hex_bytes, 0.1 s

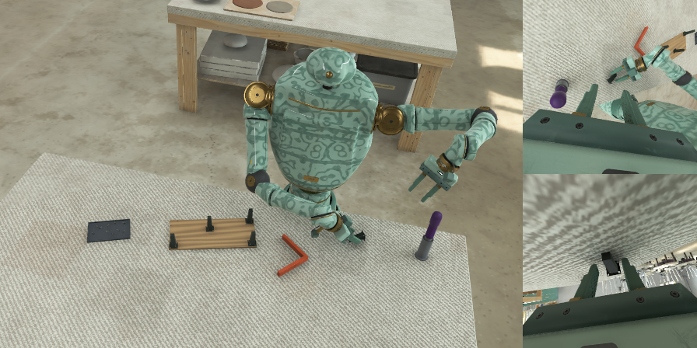R 439 1416 1351, 70 68 22, -30 0 96, 42. L 589 1134 1287, -46 89 -5, -78 -37 51, 42. Base. Camera 1441, 5 65 76, 100 -7 0

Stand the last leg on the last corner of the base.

80F8018128008008009E38008008008008008009E5800800800
